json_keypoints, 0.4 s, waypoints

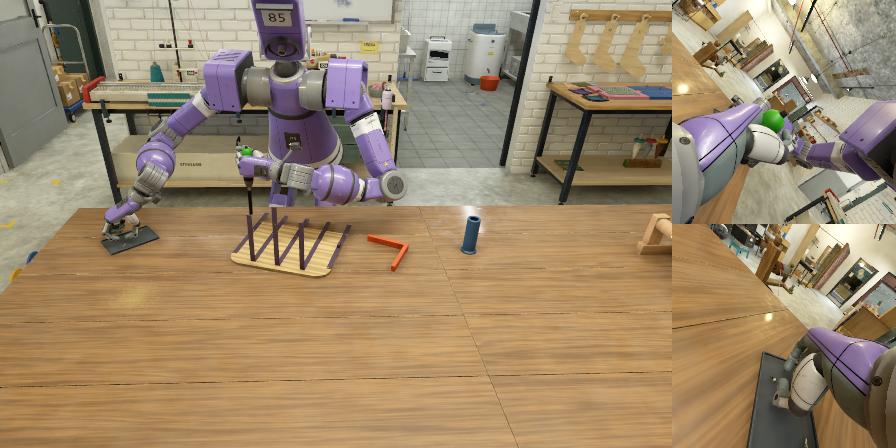R 421 -441 778, 6 -7 -100, 58 -81 9, 5, tips 18 32 107, 18 62 108, 6 43 74, -10 40 66. L 216 -114 1014, -76 -65 3, -65 75 -5, 0, tips 35 -65 102, 20 -39 66, 5 -38 66, -9 -35 60. Base. Camera 1486 408 1547, -85 -15 -50, -18 98 2
{"right": {"points": [413.9, -432.6, 897.1, 413.2, -431.1, 776.4, 427.9, -451.4, 778.7], "thumb": [17.8, 32.3, 106.6], "index": [18.0, 61.6, 108.0], "middle": [6.5, 43.2, 73.9], "ring": [-9.7, 40.4, 66.4]}, "left": {"points": [307.1, -35.8, 1010.0, 209.8, -106.7, 1013.6, 222.9, -121.8, 1014.7], "thumb": [34.8, -64.6, 102.4], "index": [20.0, -39.0, 66.4], "middle": [5.3, -38.0, 65.9], "ring": [-9.2, -35.5, 60.2]}, "base": [0.0, 0.0, 0.000]}

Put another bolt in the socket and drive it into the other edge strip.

{"right": {"points": [421.1, -426.0, 881.3, 420.5, -424.4, 760.7, 435.4, -444.8, 763.0], "thumb": [17.8, 32.1, 106.7], "index": [18.4, 62.2, 107.4], "middle": [6.4, 43.3, 74.1], "ring": [-9.8, 40.8, 65.9]}, "left": {"points": [307.1, -35.8, 1010.9, 209.8, -106.6, 1013.9, 222.8, -121.7, 1015.0], "thumb": [34.3, -65.7, 101.7], "index": [21.3, -47.0, 57.4], "middle": [5.0, -46.0, 59.9], "ring": [-9.8, -44.4, 53.9]}, "base": [-0.1, 0.2, 0.000]}
